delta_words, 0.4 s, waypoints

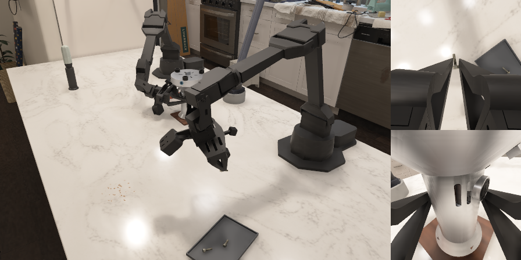R -30 481 1098, 94 14 -31, -31 1 -95, 61. L 64 447 604, 31 95 10, 17 5 -98, 8. Camera 565, 0 49 87, 100 0 0

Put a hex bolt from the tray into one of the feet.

R tipaway 0 close 4 L left 33 up 44 away 125 tipnear 2 cw 18 tipleft 16 close 4
